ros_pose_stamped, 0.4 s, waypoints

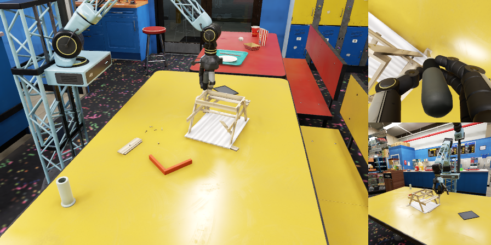R 755 85 155, -2 5 -100, -30 95 5, 23, tips 0 -21 175, 30 19 177, 0 25 178, -30 95 176. Base. Camera 826 -1326 729, -12 86 -49, 99 14 -1
pose: {position: {x: 0.7555, y: 0.0847, z: 0.1549}, orientation: {x: 0.152, y: -0.988, z: -0.025, w: 0.006}}
gripper: {position: 0.0228}
thumb: {thumb_x: 0.0000, thumb_y: -0.0213, thumb_z: 0.1752}
index: {index_x: 0.0303, index_y: 0.0189, index_z: 0.1773}
middle: {middle_x: 0.0000, middle_y: 0.0247, middle_z: 0.1778}
ring: {ring_x: -0.0303, ring_y: 0.0946, ring_z: 0.1762}
base: {forward: 0.0000, left: 0.0000, turn_left: 0.000}

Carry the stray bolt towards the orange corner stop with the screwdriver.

pose: {position: {x: 0.7554, y: 0.0764, z: 0.1568}, orientation: {x: -0.165, y: -0.986, z: -0.023, w: 0.000}}
gripper: {position: 0.0080}
thumb: {thumb_x: 0.0000, thumb_y: 0.0016, thumb_z: 0.1653}
index: {index_x: 0.0303, index_y: -0.0023, index_z: 0.1677}
middle: {middle_x: 0.0000, middle_y: 0.0070, middle_z: 0.1717}
base: {forward: 0.0000, left: 0.0001, turn_left: 0.000}
